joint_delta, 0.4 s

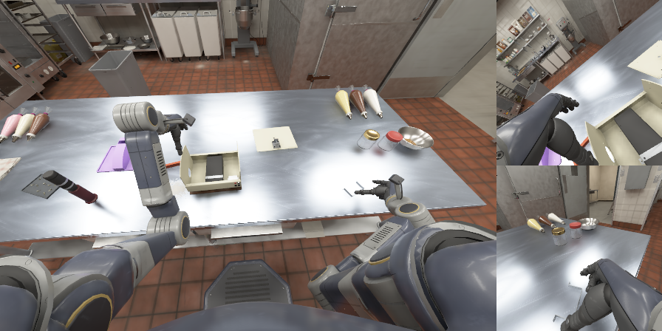R joints 68 6 -7 97 32 -60 14, 402 -518 74, 59 26 -77, 40 -92 0, 64, tips 15 -8 124, 15 99 126, 6 44 74, -10 40 66, -22 39 59. L joints -2 39 5 101 -1 -98 -3, 562 203 240, 9 0 -100, -100 1 -9, 96, tips 15 12 123, 21 -106 124, 4 -106 125, -13 -107 122, -28 -104 102. Torso joints 579. Base. Camera 106 -6 672, 59 -4 -80, -7 -100 0

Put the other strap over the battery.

R483496495423517577464499t500500500i500502499m500500500r500500500l500500500 Lt500500500 B500500500
